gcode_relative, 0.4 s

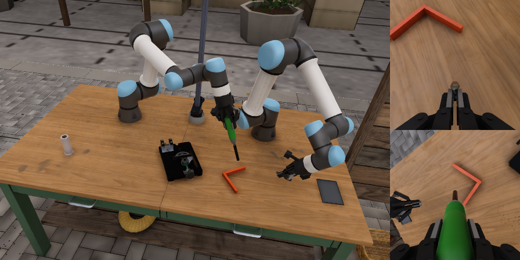R 432 217 300, 17 33 -93, -40 -84 -37, 33. L 478 489 91, -28 -57 -77, -93 37 7, 4. Camera 1505 226 1048, -79 -12 -60, -18 98 3

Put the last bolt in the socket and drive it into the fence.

T1 G91 G1 X-15.9 Y60.7 Z-12.0 A5.7 B-2.7 C0.2 S23.6
T2 G91 G1 X-7.1 Y-57.8 Z5.0 A-8.3 B0.5 C-2.6 S0.0
